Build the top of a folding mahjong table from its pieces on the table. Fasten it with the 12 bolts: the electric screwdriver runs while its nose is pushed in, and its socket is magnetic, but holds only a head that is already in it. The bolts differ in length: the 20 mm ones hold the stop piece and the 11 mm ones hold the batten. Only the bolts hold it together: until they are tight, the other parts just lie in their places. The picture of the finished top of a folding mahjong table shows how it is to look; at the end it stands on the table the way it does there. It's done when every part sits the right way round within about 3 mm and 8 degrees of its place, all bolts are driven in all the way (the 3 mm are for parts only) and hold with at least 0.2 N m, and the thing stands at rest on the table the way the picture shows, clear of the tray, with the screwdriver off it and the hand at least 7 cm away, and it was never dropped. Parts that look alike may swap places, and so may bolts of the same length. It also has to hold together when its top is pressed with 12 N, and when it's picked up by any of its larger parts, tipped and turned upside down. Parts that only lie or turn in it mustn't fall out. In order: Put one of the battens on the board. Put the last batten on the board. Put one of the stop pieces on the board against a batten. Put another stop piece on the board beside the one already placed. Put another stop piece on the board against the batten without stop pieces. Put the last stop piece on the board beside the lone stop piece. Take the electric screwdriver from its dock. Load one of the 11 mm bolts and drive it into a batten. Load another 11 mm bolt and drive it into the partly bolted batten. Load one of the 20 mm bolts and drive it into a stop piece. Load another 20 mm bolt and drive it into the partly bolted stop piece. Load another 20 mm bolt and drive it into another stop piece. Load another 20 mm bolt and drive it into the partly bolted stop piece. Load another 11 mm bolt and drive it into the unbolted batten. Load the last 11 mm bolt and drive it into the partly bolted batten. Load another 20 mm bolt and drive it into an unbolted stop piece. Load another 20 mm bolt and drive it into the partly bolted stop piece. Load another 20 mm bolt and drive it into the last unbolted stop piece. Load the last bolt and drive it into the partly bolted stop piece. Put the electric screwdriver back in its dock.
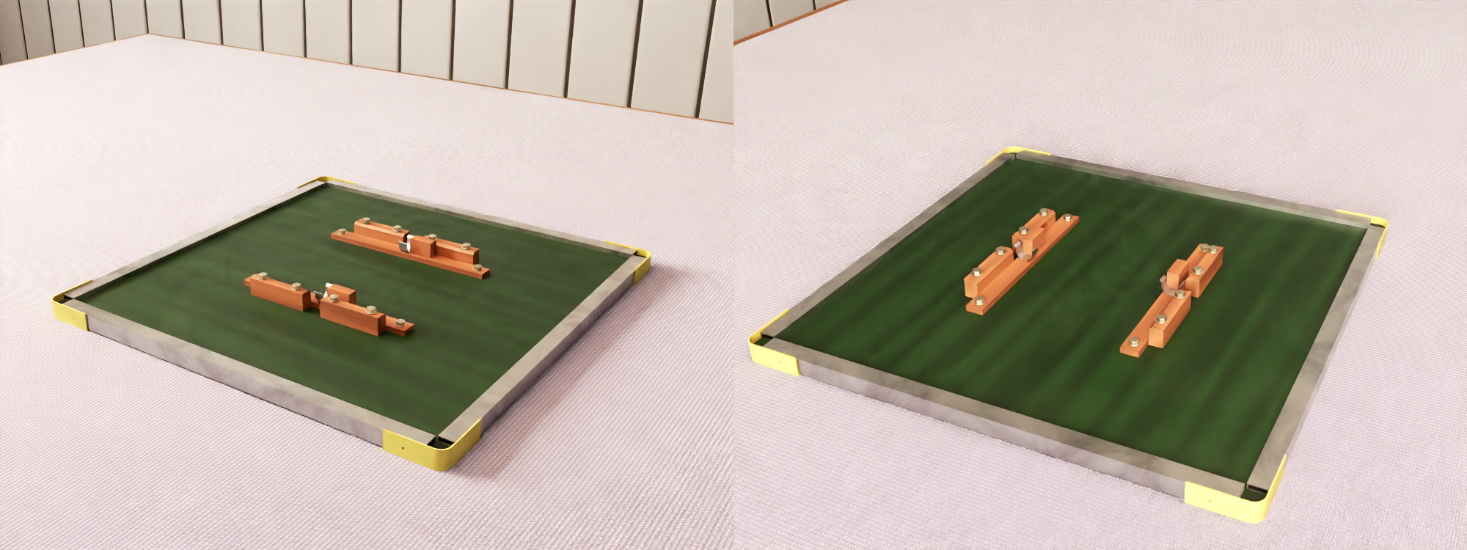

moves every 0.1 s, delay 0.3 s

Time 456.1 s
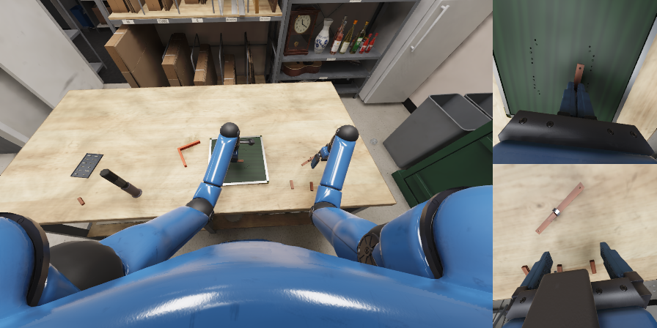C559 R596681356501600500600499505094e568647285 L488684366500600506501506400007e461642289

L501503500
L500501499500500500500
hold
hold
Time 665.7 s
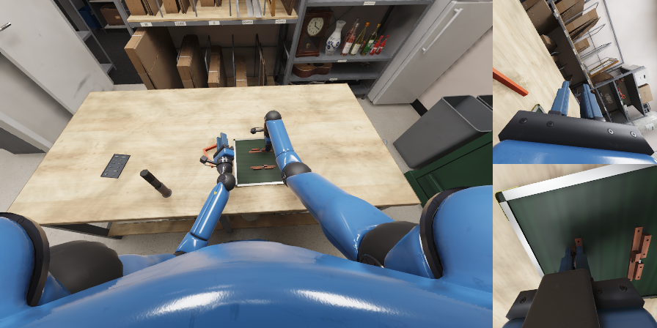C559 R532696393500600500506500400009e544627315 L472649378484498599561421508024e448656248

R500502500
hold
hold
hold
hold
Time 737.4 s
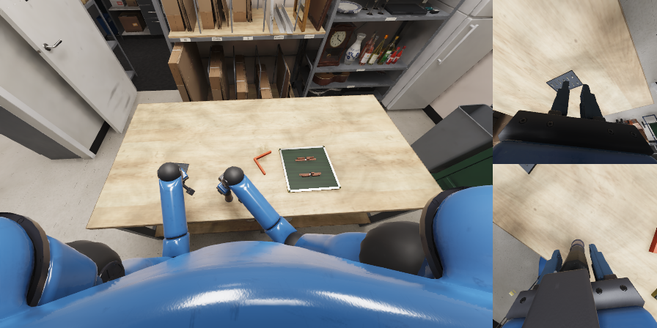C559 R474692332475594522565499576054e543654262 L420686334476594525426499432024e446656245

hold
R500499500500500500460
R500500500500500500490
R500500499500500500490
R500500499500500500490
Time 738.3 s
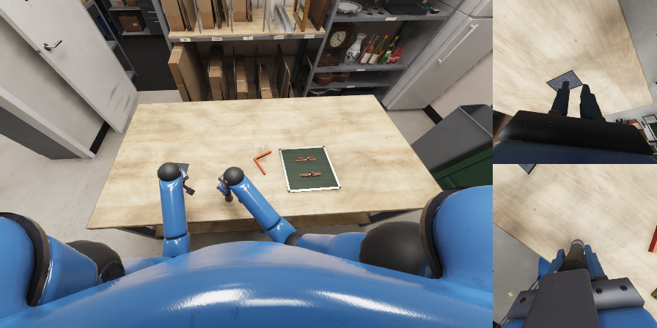C559 R474692332475594523565499576037e543654261 L420686334476594525426499432024e446656245

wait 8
R500498500
R500495500
R500489500
R500482500
R500475499
R500472499
R500471500
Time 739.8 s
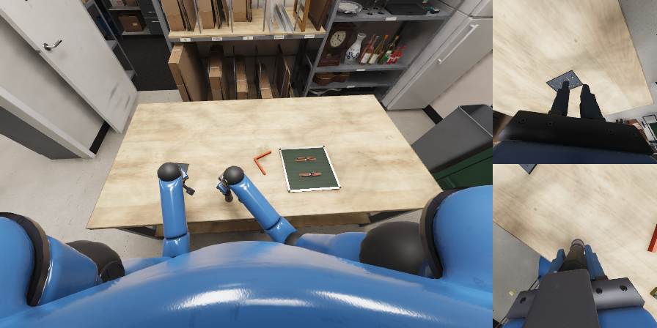C559 R474690332475594522565499576037e542654262 L420686334476594525426499432024e446656245

R500471501
R500471500
R500471500
R504473503500501501500
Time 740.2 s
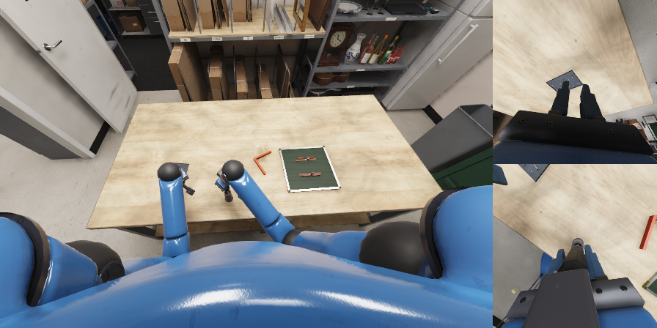C559 R474679332475594523565499576037e540653264 L420686334476594525426499432024e446656245

R512477506501503501500
R522482511502505501500
R532487517503508502500
R539491521503510502500
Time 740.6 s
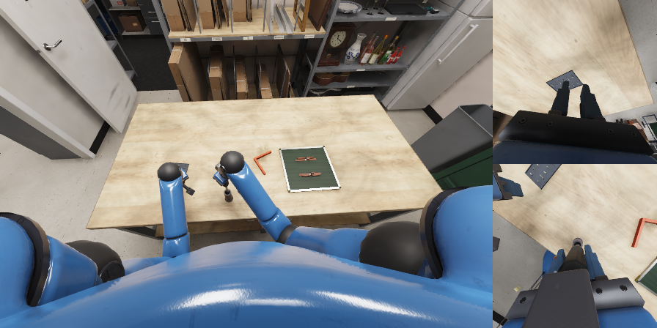C559 R475666332474594523566500576037e537652268 L420686334476594525426499432024e446656245

R542492523503511502500
R544493523503512501500
R545494523503512501500
R545493523503512501500
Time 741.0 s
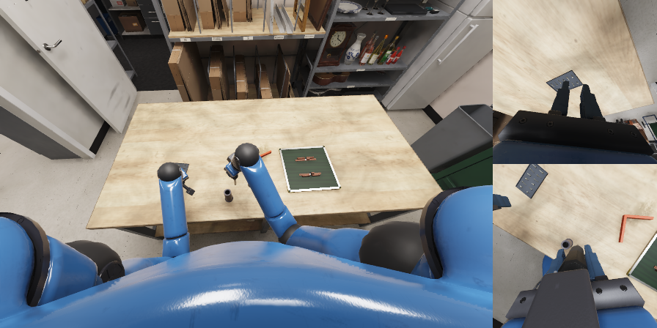C559 R488660339475592529574499568037e541653269 L420686334476594525426499432024e446656245

R545493523503513501500
R545493523503512500500
R544493523503512500500
R543493524502512500500
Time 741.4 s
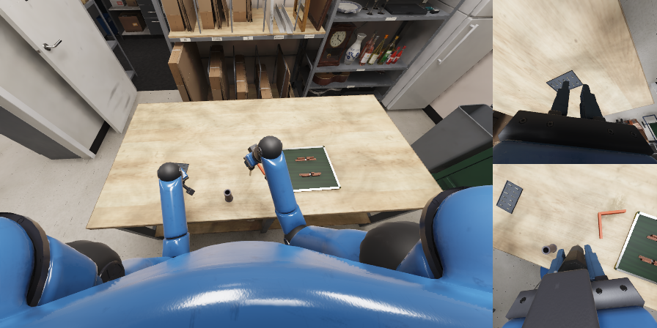C559 R508658350479590537585498553037e546653269 L420686334476594525426499432024e446656245

R544492523502511500500
R545492523502511500500
R545493523502511499500
R545494523501510499500
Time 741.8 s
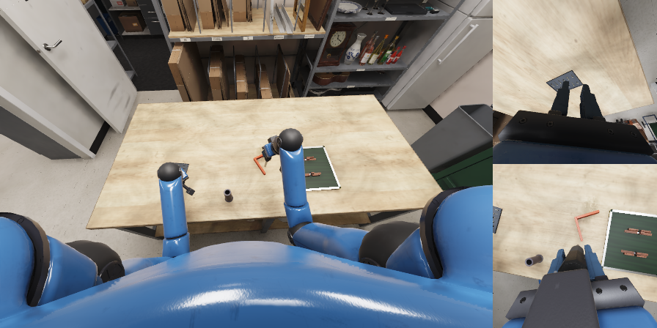C559 R528655360485589543593498536037e549653273 L420686334476594525426499432024e446656245

R545493522501510500500
R545493522500509500500
R544493522500509499500
R544493522500509499500
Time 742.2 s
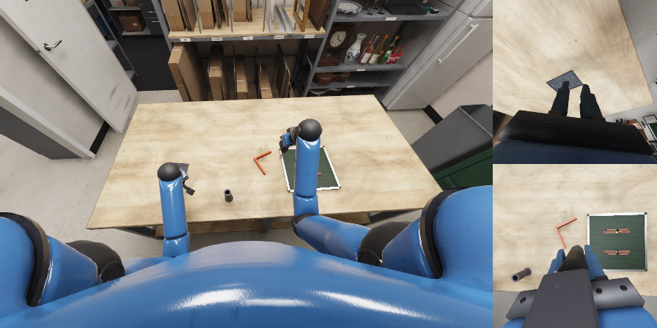C559 R548653371493588547598497521037e553650280 L420686334476594525426499432024e446656245

R544493521499508500500
R544492521498507500500
R543492521497507500500
R543493520497507500500
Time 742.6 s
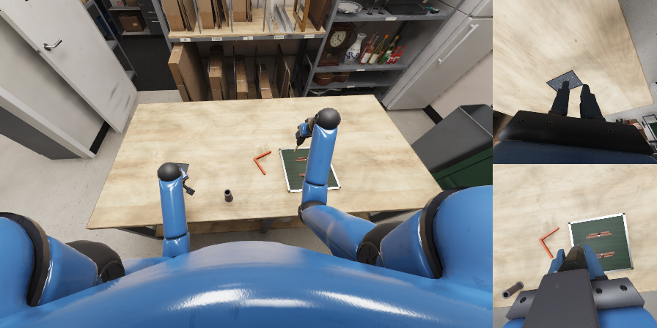C559 R568651381500588547600497507037e560646289 L420686334476594525426499432024e446656245

R544493520496506501500
R541493519495505501500
R536493518495504501500
R527495514496504501500
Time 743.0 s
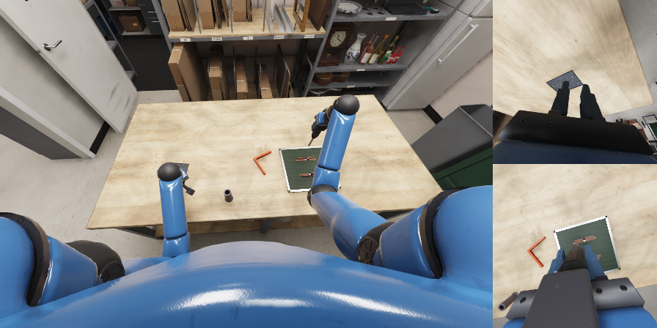C559 R588648390504590543600497496037e568639300 L420686334476594525426499432024e446656245

R517496508497503501500
R508497503
hold
R499497499500500500500
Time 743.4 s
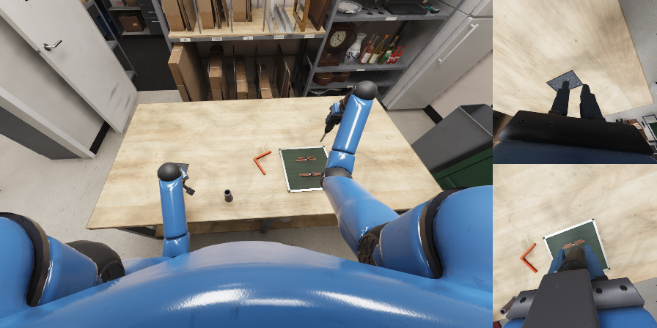C559 R605647398505593535599499489037e577628310 L419686334476594525426499432024e446656245

hold
hold
hold
hold
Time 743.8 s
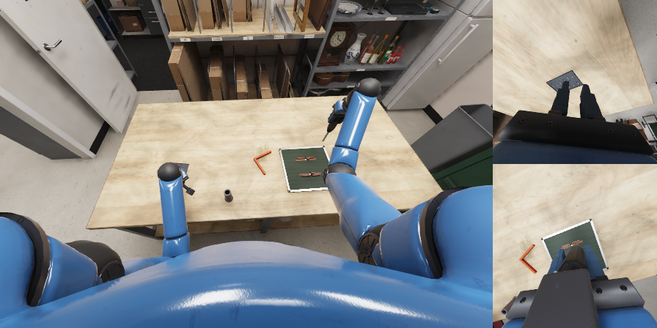C559 R607646399505594534599499488037e578626312 L420686334476594525426499432024e446656245

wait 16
R500502500 L500503499
R500508500e500510500 L500510499e500510500
R500515499e500519500 L500517500e500519501
R500521499e500524501 L500521500e500525501
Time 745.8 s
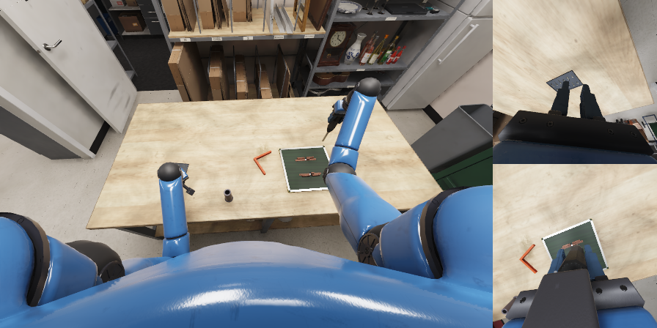C559 R607646399505594534599499488037e578626312 L420686334476594525426499432024e446656245

R500525500e500527500 L499525500e500528501
R499529499e500531501 L499530500e500532501
R499529499e501534502 L500531499e500536501
R500528499e501536503 L500530499e500540502
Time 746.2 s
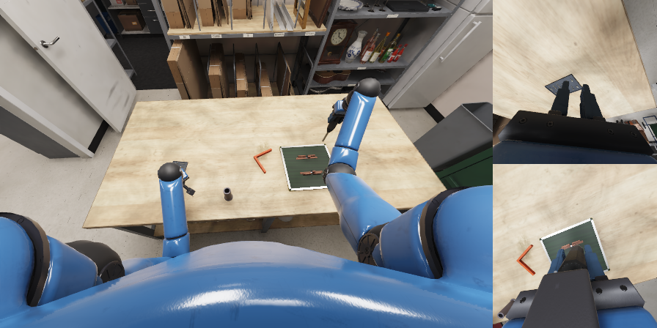C559 R607647399505594534599499488037e578626312 L420687334476594525426499432024e446656245

R500526499e502536505 L500528499e499542503
R500522500e502534506 L500523499e499541504
R500516500e503530507 L500517499e499538504
R500508500e503523507 L500511499e499531504
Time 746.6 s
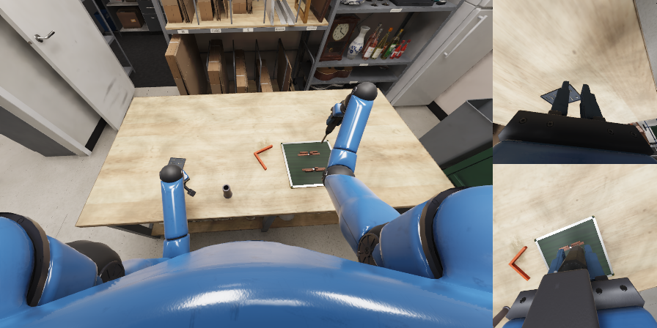C559 R607651399505594534599499488037e578628311 L420691334476594524427499432024e446656244

Re502514506 Le499521504
R499498499
hold
hold
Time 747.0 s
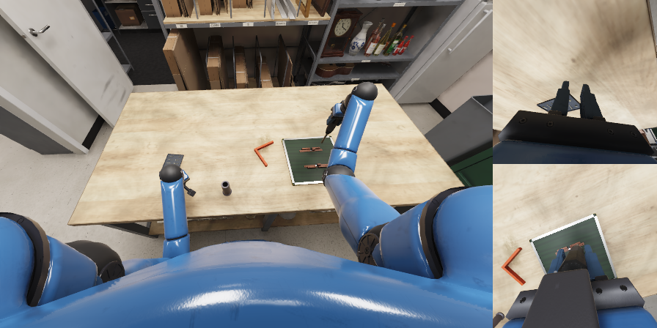C559 R607650399505594534599499488037e578628311 L420690334476594524427499432024e446657244

hold
hold
hold
hold
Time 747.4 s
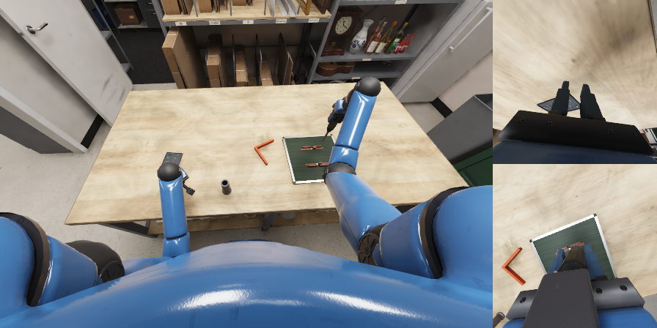C559 R607646399505594534599499488037e578626312 L420686334476594525426499432024e446656245

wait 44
L499499500500500500484
L497499503500498499500
L494500507501495499500
L487500514501491498500
L481500522502487497500
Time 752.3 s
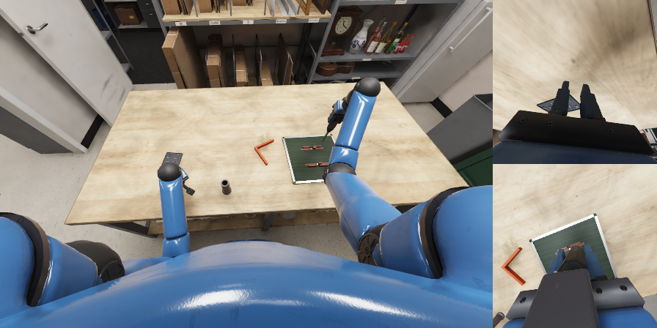C559 R607646399505594534599499488037e578626312 L419686334476594525426499432024e446656245

L477500528502484496500
L474499531501482495500
L472499532500482494500
L472499531500482494500
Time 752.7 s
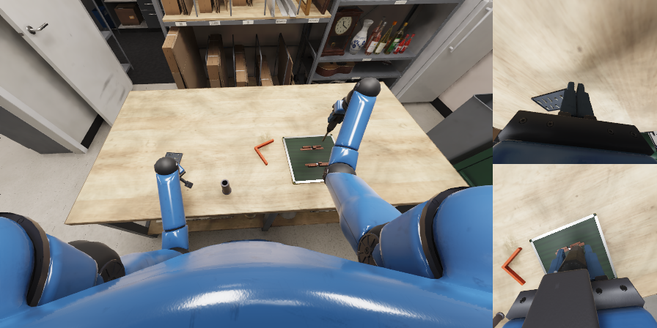C559 R607646399504594534599500488037e578626312 L414686341476594523436503423006e444655253

L473499531498482495500
R500498499 L473499532497483495500
L476499529496485495500
L479499524495487495500
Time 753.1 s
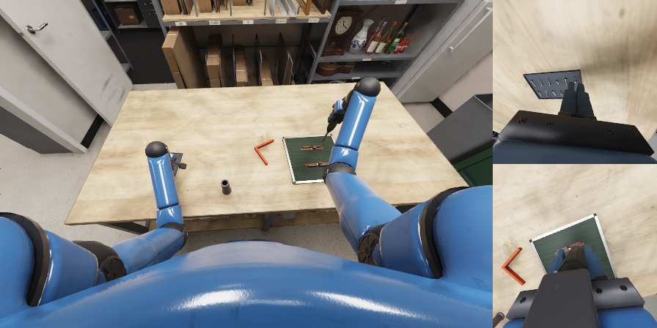C559 R607646399505594534599499488037e578626312 L402686355479596517461507408006e437651271

L485499516495490496500
L491499509497494498500
L496499504499497499500
hold
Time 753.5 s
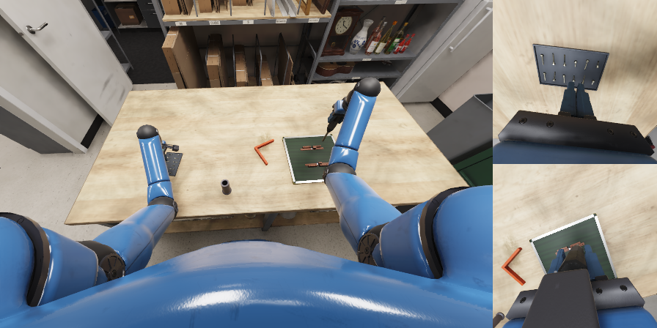C559 R607646399505594534599499488037e578626312 L391686368484599505484503401006e428641290

hold
hold
hold
hold
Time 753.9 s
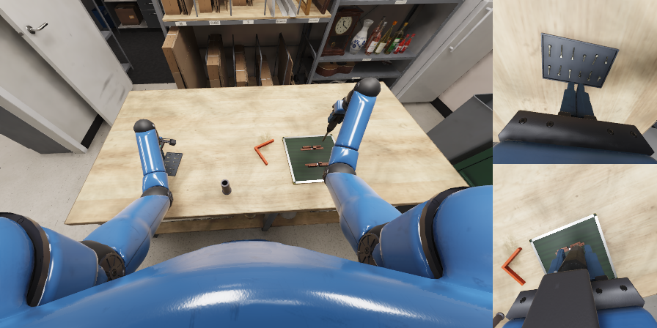C559 R607646399505594534599499488037e578626312 L389686370486599501491500400006e426636296

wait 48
R500499499 L500500499
R500503499 L500504499
R500507499e500509500 L500509500e500509501
R500508500 L500509500
R500504500 L500504499e500508501
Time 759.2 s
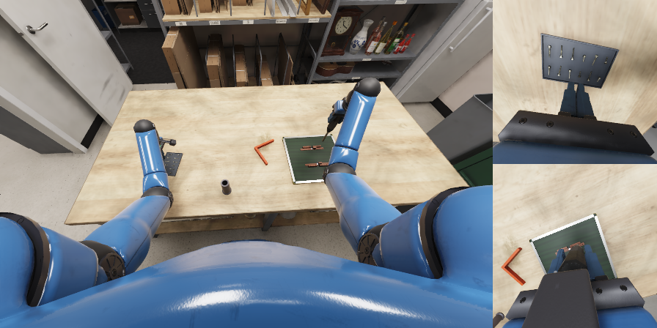C559 R607646399505594534599499488037e578626312 L389686370486599501490500400006e426637295

hold
L500500499
hold
hold
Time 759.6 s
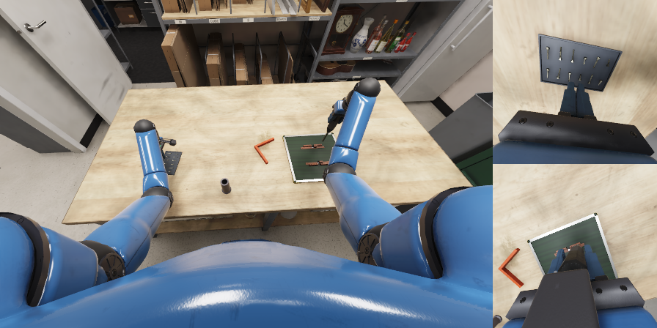C559 R607647399504594534599499488037e578626312 L389686370486599501490500400006e426636295

hold
hold
hold
hold
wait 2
